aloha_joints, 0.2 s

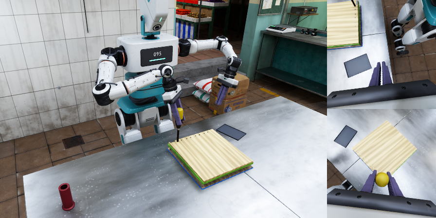R joints 73 28 -70 114 66 -92 43, 456 -40 936, 28 19 -94, 58 -81 1, 37. L joints 77 92 -86 121 -76 72 -64, 330 334 888, 1 -34 -94, -100 0 -1, 6. Torso joints 351. Base. Camera 1297 -650 1555, -75 46 -47, 51 86 2
[1.337, 1.598, -1.493, 2.113, -1.335, 1.265, -1.117, 0.05, 1.268, 0.496, -1.224, 1.982, 1.152, -1.610, 0.754, 0.29, 0.351, 0.000, 0.000, 0.000]

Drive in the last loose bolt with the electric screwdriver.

[1.337, 1.600, -1.493, 2.115, -1.335, 1.265, -1.117, 0.06, 1.281, 0.493, -1.213, 1.987, 1.169, -1.628, 0.759, 0.21, 0.351, 0.000, 0.000, 0.000]
